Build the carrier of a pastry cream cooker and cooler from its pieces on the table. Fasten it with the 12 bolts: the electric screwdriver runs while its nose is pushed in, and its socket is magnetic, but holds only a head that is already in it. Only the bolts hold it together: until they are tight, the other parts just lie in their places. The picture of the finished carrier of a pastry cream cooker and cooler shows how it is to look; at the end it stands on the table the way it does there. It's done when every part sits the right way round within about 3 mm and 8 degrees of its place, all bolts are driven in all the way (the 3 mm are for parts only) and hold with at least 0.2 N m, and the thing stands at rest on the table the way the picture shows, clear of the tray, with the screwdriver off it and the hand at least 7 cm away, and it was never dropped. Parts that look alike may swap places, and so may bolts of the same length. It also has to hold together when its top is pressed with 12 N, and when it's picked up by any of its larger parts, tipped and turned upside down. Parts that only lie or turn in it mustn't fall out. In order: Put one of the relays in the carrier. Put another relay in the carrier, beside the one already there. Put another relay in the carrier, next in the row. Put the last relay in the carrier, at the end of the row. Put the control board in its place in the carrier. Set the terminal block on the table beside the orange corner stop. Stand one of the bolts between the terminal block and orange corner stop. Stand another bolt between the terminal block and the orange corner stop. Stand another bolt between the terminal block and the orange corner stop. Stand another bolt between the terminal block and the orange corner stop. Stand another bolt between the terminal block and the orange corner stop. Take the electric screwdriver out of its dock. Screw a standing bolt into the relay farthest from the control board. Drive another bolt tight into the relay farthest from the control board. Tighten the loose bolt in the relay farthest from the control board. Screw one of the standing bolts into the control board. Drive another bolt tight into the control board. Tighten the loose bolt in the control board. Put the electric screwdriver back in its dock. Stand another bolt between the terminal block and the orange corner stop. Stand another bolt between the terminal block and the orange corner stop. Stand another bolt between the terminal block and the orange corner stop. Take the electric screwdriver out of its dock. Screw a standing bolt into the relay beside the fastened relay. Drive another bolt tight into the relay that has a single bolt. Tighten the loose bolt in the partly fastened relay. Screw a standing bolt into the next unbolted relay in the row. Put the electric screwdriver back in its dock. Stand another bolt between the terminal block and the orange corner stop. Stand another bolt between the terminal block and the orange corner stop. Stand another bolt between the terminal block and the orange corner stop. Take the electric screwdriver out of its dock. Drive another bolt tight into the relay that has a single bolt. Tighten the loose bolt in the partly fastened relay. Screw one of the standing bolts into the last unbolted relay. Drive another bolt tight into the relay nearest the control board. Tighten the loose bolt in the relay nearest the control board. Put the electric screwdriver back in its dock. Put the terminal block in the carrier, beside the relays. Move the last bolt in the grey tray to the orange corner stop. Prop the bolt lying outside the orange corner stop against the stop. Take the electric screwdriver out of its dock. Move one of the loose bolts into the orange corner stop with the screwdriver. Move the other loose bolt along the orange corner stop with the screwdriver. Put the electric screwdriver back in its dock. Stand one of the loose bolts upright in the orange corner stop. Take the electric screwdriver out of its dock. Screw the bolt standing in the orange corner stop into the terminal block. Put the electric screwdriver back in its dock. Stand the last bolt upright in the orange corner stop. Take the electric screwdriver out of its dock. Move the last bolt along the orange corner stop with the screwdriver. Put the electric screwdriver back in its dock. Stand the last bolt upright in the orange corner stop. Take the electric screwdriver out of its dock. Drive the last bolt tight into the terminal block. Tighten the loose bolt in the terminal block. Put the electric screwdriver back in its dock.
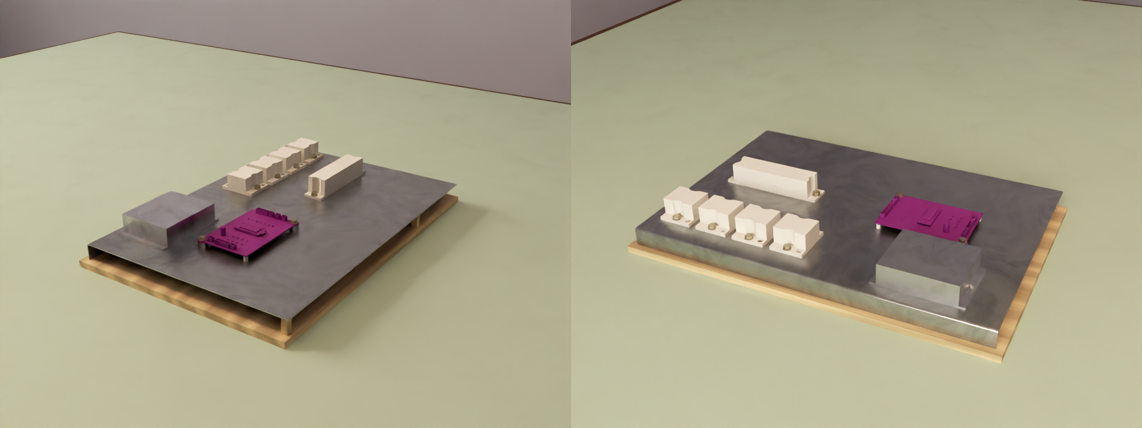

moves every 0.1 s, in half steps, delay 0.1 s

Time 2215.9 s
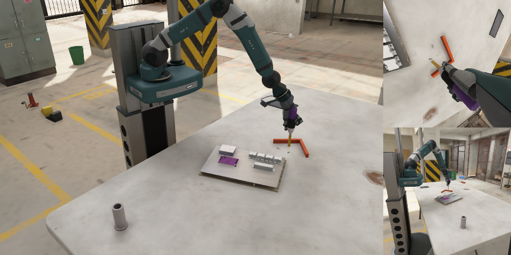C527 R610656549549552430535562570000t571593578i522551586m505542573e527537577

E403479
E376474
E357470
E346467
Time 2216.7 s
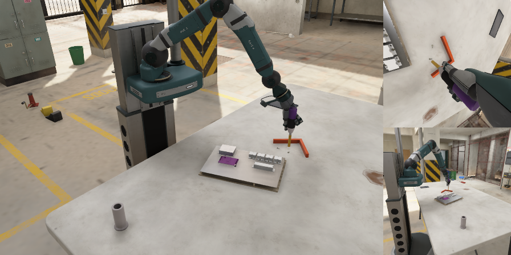C527 R610656549549552430535562570000t571593578i522551586m505542573e527537577

E428485
hold
hold
hold
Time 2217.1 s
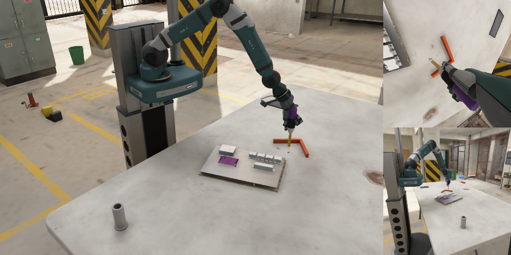C527 R610656549549552430535562570000t571593578i522551586m505542573e527537577

hold
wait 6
R498498501
R492494482500504500500
R482488457500508500500
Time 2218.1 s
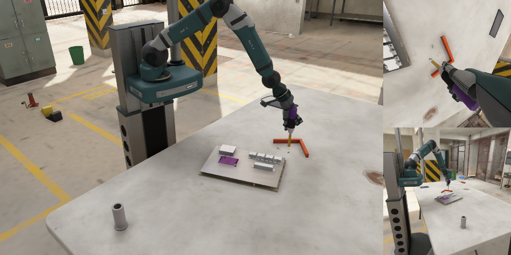C527 R610656549549552430535562570000t571593578i522551586m505542573e527537577

R471484434501514502500
R461484418501518502500
R454482410500518500500
R450482409500518500500
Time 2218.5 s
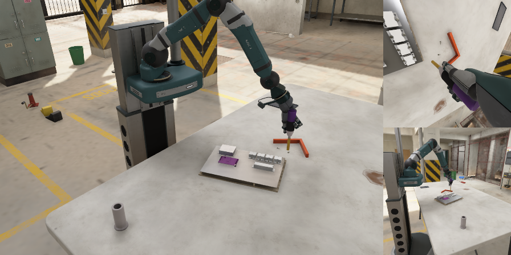C527 R604653535542552426541562567000t571593578i522550586m505542573e524534571

R449482411500520500500
R447482414501520502500
R444484417501520502500
R440486418500520500500
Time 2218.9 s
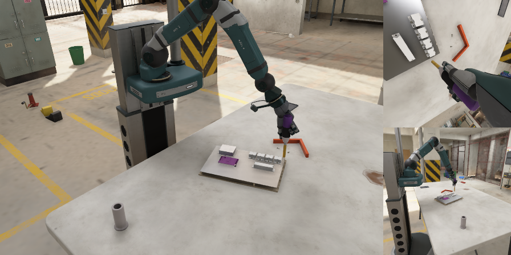C527 R593649516531552420550562560000t571593578i522550586m505542573e518531563

R437486419500520500500
R433488421501520502500
R428490424501520502500
R423492430500520500500
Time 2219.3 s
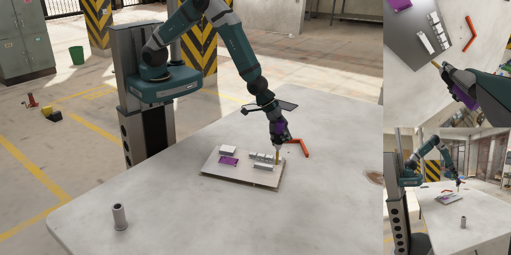C527 R580647499519552417559562552000t571593578i522550586m505542573e512529556

R420494433500520500500
R421494435500520500500
R419496436500520500500
R417496438501520502500
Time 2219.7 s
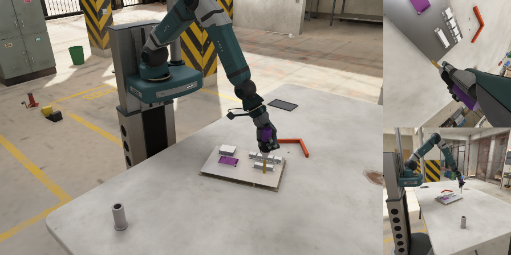C527 R560646482506552415567562542000t571593578i522550586m505542573e503527549

R415494439501520502500
R414492441500520500500
R413492444500520500500
R412492446500520500500
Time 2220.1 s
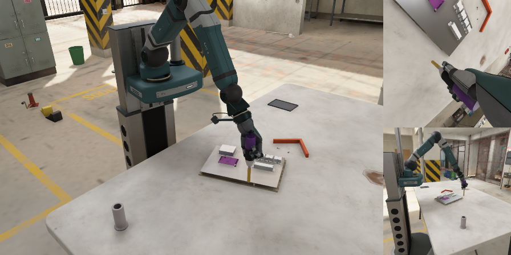C527 R544645471495552415571562533000t571593578i522550586m505542573e497526545

R409494451501520502500
R408494454503520501500
R404492457500522500500
R403490460500522500500
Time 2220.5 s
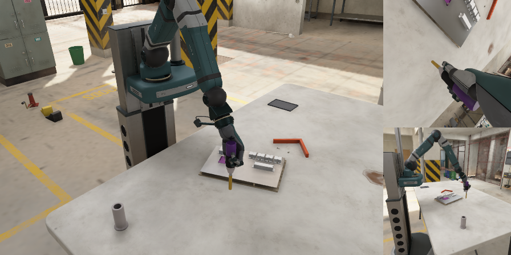C527 R522644459480552417576562521000t571593578i522550586m505542573e487524540

R404490461500520500500
R404492461500520500500
R402494464500522500500
R403494466503520501500
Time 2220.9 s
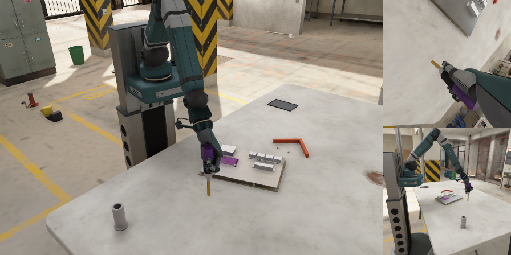C527 R503642452469552420578562510000t571593578i522550586m505542573e480524538

R402492468503520501500
R403494472500520500500
R400492477500520500500
R398492484500520500500
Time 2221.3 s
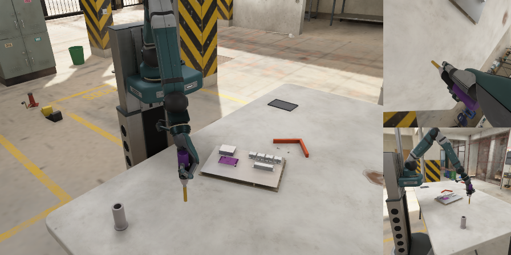C527 R480641445456552426578562497000t571593578i522550586m505542573e470524535

R398492489500522500500
R397494493500520500500
R397492499500520500500
R397490506500520500500
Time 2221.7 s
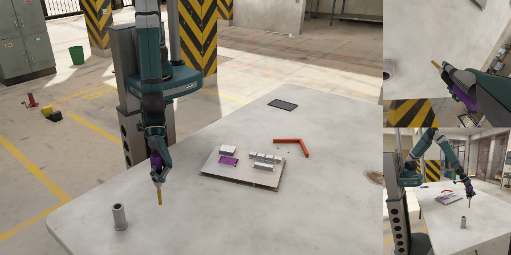C527 R460640443447552433577562487000t571593578i522550586m505542573e463524534

R396490508502520499500
R396488510503520501500
R403488512500520500500
R416490512500518500500
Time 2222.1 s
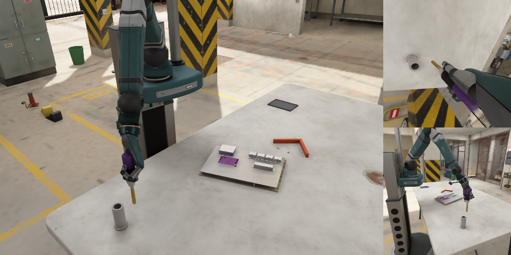C527 R435638445436552443574562474000t571593578i522550586m505542573e453522536

R444502509500512500500
R468514506
R487512504
R496504501502502499500
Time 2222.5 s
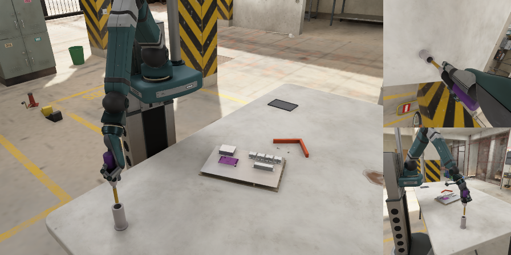C527 R424639446432551447572562469000t571593578i522550586m505542573e449523535

hold
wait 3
R503498501
hold
hold
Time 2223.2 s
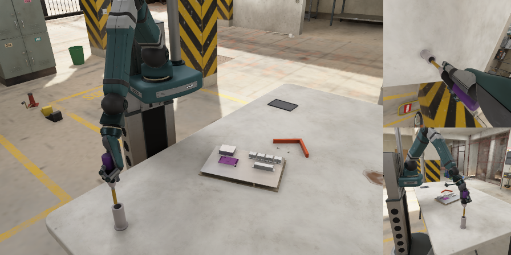C527 R424639447432552448572562469000t571593578i522550586m505542573e449524535

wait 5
R503500501
R504504501
R505506503499500498500
R505506503
R505508503
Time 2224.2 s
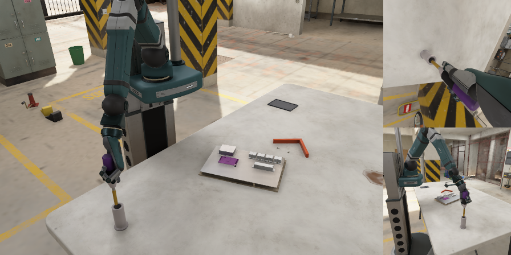C527 R424640447432552448572562468000t571593578i522550586m505542573e449524535

R504508501
R502508499
R500506500
R501506502
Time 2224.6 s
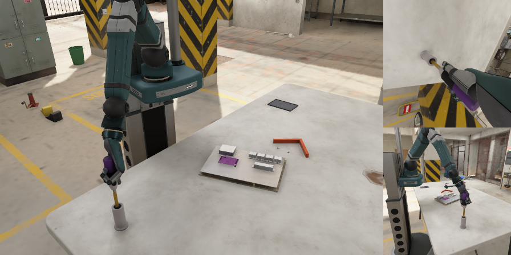C527 R424643447432552448572562468000t571593578i522550586m505542573e449525533

R503508501
R504506501
hold
hold
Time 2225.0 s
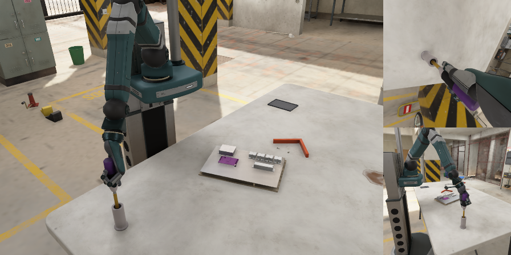C527 R424644447432552448572562468000t571593578i522550586m505542573e449526533

hold
R502500499
hold
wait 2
R503506501
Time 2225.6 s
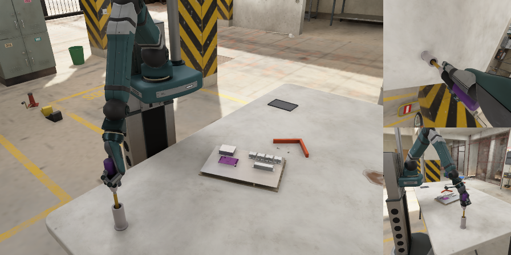C527 R424644447432552448572562468000t571593578i522550586m505542573e449526532

R503518501
R504528501
R504532501
R503534501
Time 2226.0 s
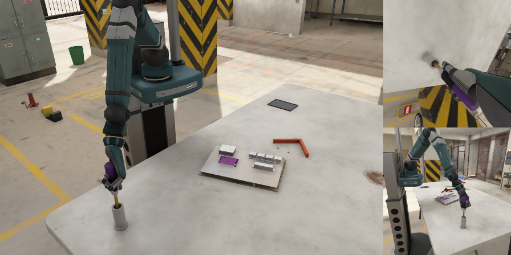C527 R424650447432552448572562468000t571593578i522550586m505542573e448529529

R503532501
R504530501
R504526499
R502516499
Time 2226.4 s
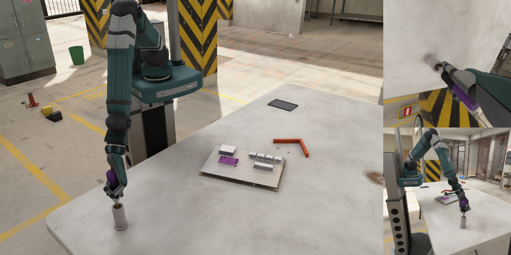C527 R424657447432552448572562468000t571593578i522550586m505542573e448534526

R502506499
hold
R504498501
hold
hold
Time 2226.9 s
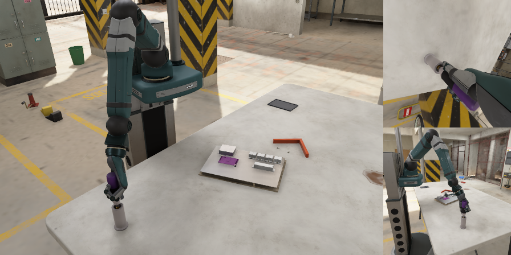C527 R424658447432552448572562468000t571593578i522550586m505542573e448535525

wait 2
R502502499
R502506499
R503508501
R503508501
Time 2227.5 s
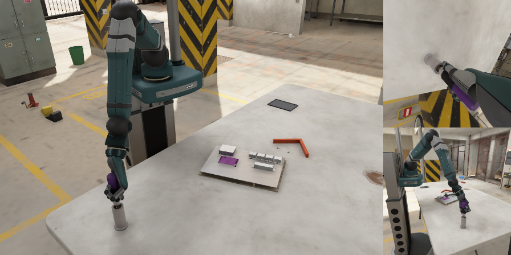C527 R424659447432552448572562468000t571593578i522550586m505542573e447535524

R503510501
R503510501
R503508501
R502508499
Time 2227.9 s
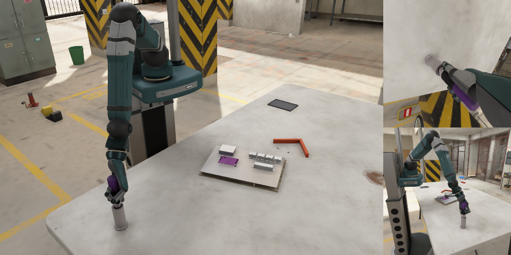C527 R424661447432552448572562468000t571593578i522550586m505542573e447537523

R502510499
R500500500
hold
Ri500498494
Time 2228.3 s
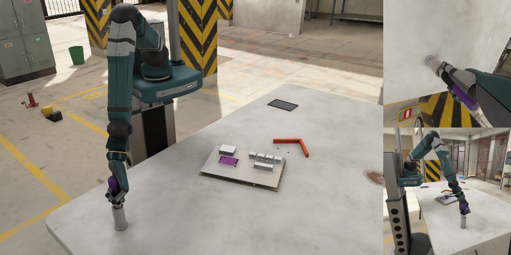C527 R425662447433553448572562469000t571593578i522550586m505542573e447537523

hold
hold
hold
hold
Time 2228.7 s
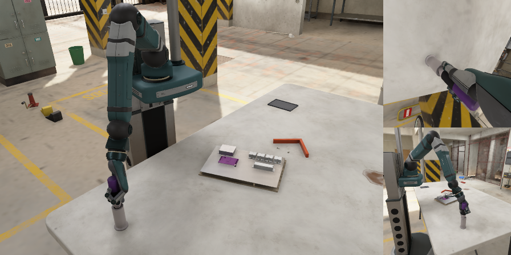C527 R424662447432552448572562468000t571593578i522550586m505542573e447537523

hold
R502498499
Ri500498495
Rt501496505i500500504m500501497
Rt512467521i500517523m500507517
Rt502430536i499556530m500537540
Rt472401536i499569520m499572539
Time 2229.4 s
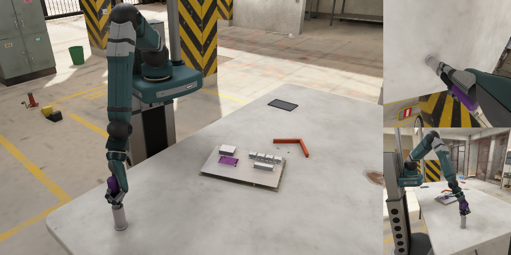C527 R424661447432552448572562468000t579579588i521556600m505544581e447537523

Rt436400513i500563499m499575521
Rt444433498
R500500500500500500500t464465489i500514492m500522494
Rt487487492m500513495
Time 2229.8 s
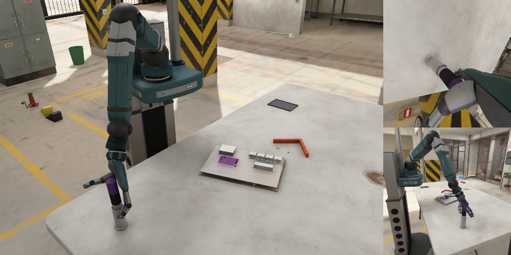C527 R425661447432552448572562468096t522469612i521628608m504622612e447537523

Rt495495495m500508496
Rt500498497
Rt501499497
R501500504t498500498
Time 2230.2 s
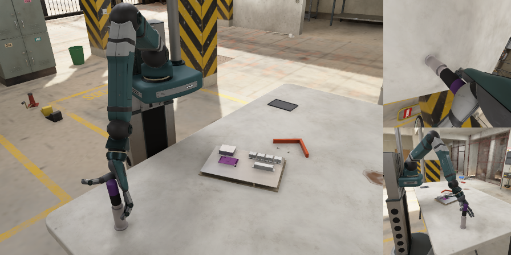C527 R425661447432552448572562468096t518464607i521630607m504630608e447537523

R509494508
R514488512
R517486514500498500500t499500500
R520486517500496500500
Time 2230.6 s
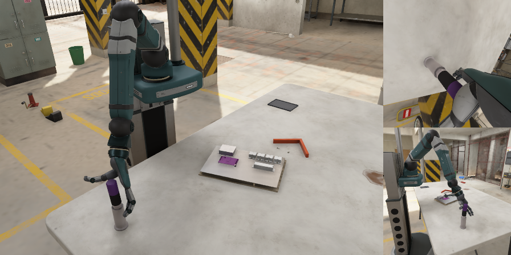C527 R427659449433552447573561469096t516464606i521630607m504630608e449535525

R531478524500494500500
R539472532500492500500
R542468533500492500500
R544468532500492500500
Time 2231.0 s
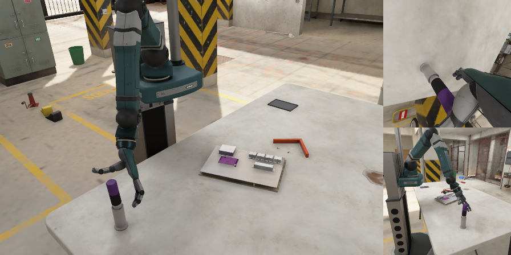C527 R434655454435552444574562472096t515464606i521630607m504630608e451530528

R541466531502492499500
R539468530502492499500
R531474524500494500500
R523480518500494500500
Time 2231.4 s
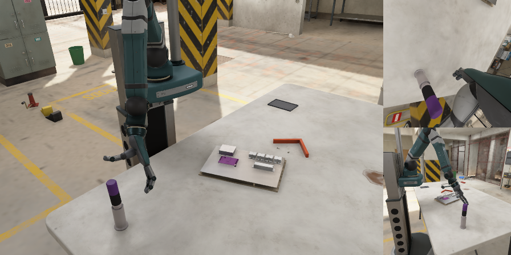C527 R443648461439552441575562477096t515464606i521630607m504630608e456522535

hold
hold
R500500500
hold
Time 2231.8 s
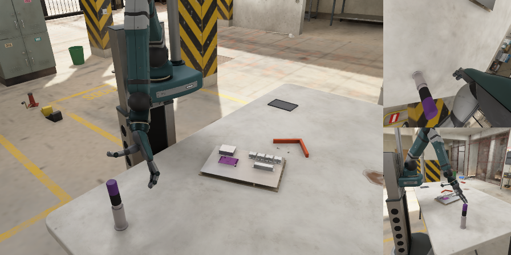C527 R445646462440552439576562478096t515464606i521630607m504630608e457520538

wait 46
Rt500501501i500499501m500499501
Rt500508508i500488510m500488510
Rt500512510
Rt500511509i500489509m500488509
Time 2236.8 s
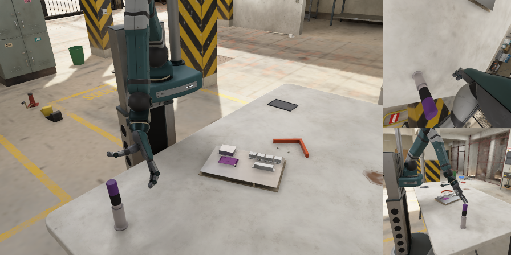C527 R445646463440552439576562478096t515467610i521624612m504625613e457520538

Rt500509505i500488508m500488508
Rt500505503i500489507m500488507
Rt500504502i500488507m500488506
Rt500503502i500488505m500488503
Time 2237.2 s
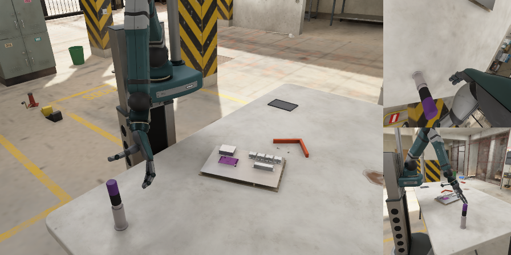C527 R445646463440552439576562478096t515478618i521610622m504610623e457520538

Rt500505503i500488503m500489502
Rt500508504i500490501m500494500
Rt500510504m500495500
Rt500512504i500497500m500496500
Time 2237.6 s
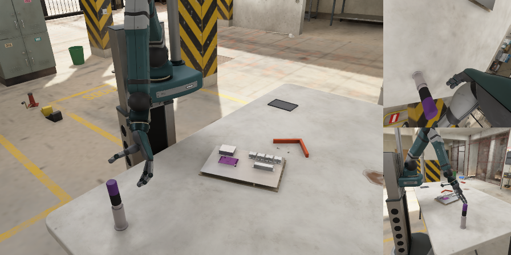C527 R445646463440552439576562478096t515485622i521596626m504598625e457520538

Rt500511502
Rt500509501
hold
Rt500503501i500497500m500498500
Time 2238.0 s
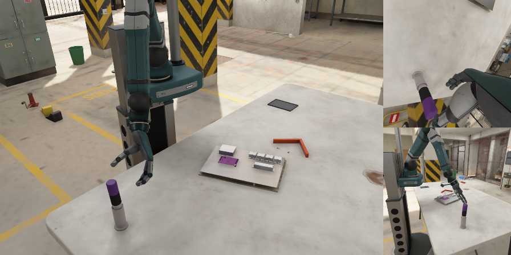C527 R445646463440552439576562478082t515498625i521594626m504595626e457520538

Rt500510501i500492500m500495499
Rt500517501i500488500m500493499
Rt500515501i500491501m500495500
Rt500493499i501507500m500504501
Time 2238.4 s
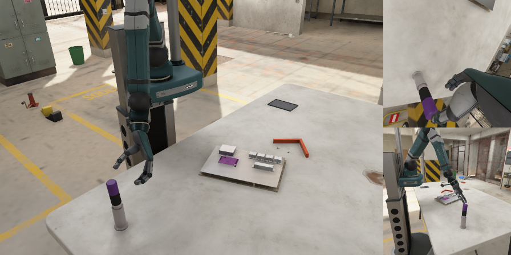C527 R445646463440552439576562478059t515512626i521584626m504589625e457520538

hold
Rm500505500
hold
hold
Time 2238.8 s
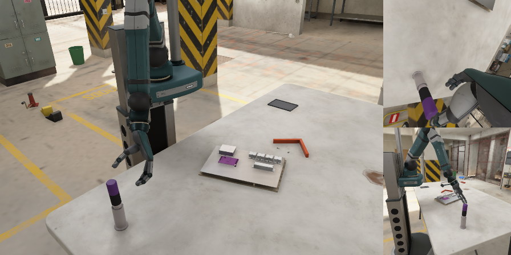C527 R445646463440552439576562478079t515500625i521594626m504594625e457520538

hold
Rt500505500i498496501m500497499
Rt502523494i496487503m500481494
Rt504541475i496467502m500458477
Rt505538459i497461499m501456459
Rm502469457
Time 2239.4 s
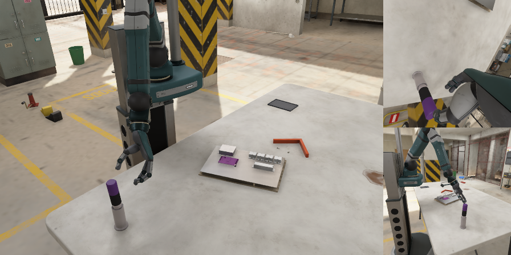C527 R445646463440552439576562478041t517522620i518582629m504574619e457520538

Rt502507478m502488471
hold
Rt500500495i500496499m500499496
hold
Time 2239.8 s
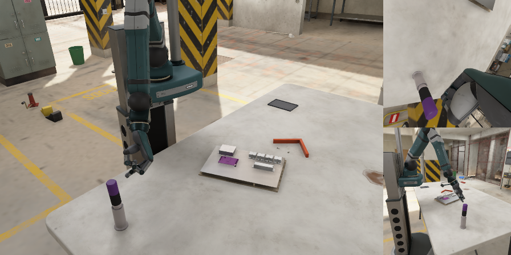C527 R445646463440552439576562478000t521545583i517550625m506543575e457520538

Rm500500499
Ri500499500
hold
R513502500499500498500
R539506504498502492500
R566512510496502487500
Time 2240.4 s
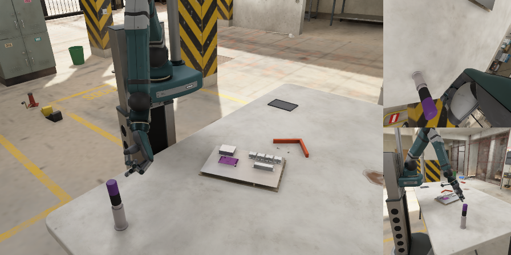C527 R446646463440552439576561478000t521544580i517547624m506543574e458520538

R589516516496502482500
R599518521498502480500
R602516524498500480500
R601516527498500480500
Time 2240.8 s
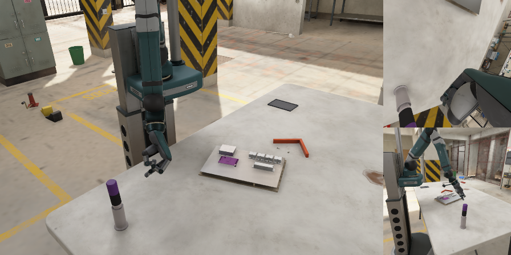C527 R463649466446558439582551475000t521544580i517547624m506543574e465521537

R601516529499500477500
R601516533499500477500
R600516537502500479500
R598516538502500479500
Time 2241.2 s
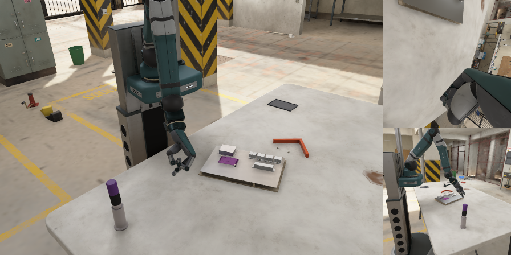C527 R484653472455565439589537474000t521544580i517547624m506543574e474522537

R597516540503500478500
R594516544503498478500
R593518548503498478500
R592518551505498477500
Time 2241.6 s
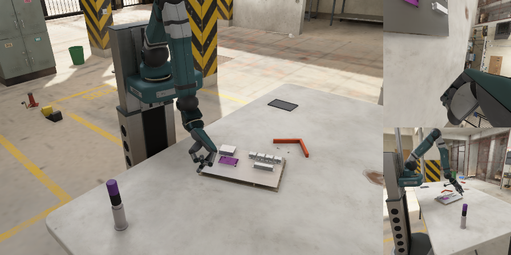C527 R504657480466573440594523475000t521544580i517547624m506543574e484525538

R590520551508498479500
R588520554508498479500
R588520558510498478500
R583518562510498478500
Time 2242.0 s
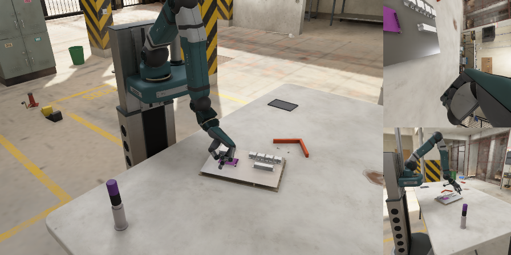C527 R526662492480581444597507476000t521544580i517547624m506543574e498529541

R579516565510498480500
R576514568512498479500
R576514568512498479500
R575514571515498481500
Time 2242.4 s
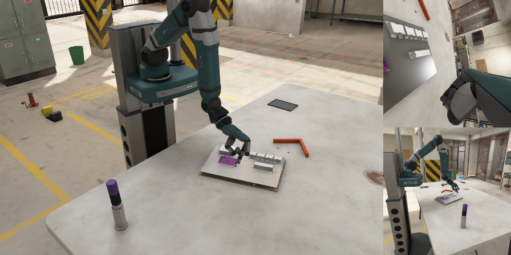C527 R541665504492586450597496477000t521544580i517547624m506543574e505532545

R574516573515498481500
R570518576515498481500
R569518579517498482500
R565516580517498482500
